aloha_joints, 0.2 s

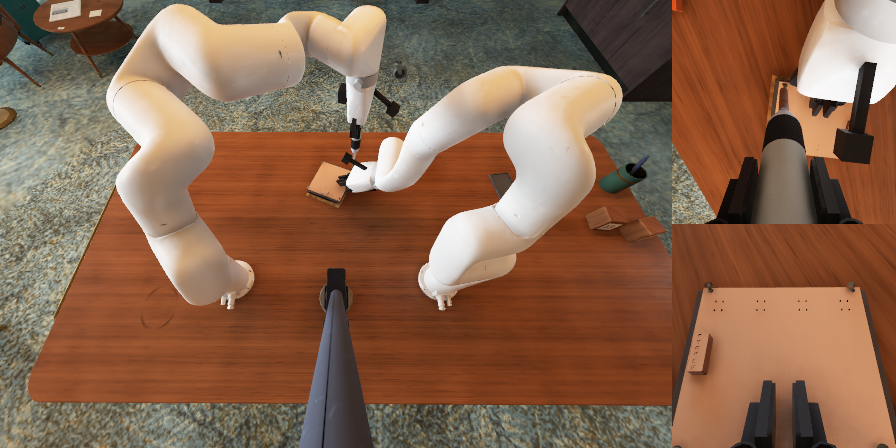R joints 12 12 22 144 130 28 -159, 412 -28 57, 31 71 -64, 92 -40 0, 10. L joints 48 18 -5 90 2 73 117, 466 -60 256, 0 0 -100, -96 26 0, 31. Camera -100 0 786, 42 0 -91, 0 -100 0
[0.842, 0.306, -0.092, 1.569, 0.029, 1.273, 2.049, 0.35, 0.208, 0.209, 0.392, 2.506, 2.262, 0.491, -2.775, 0.11]

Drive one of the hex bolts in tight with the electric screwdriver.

[0.841, 0.306, -0.091, 1.567, 0.029, 1.275, 2.049, 0.00, 0.210, 0.220, 0.391, 2.503, 2.267, 0.488, -2.781, 0.11]
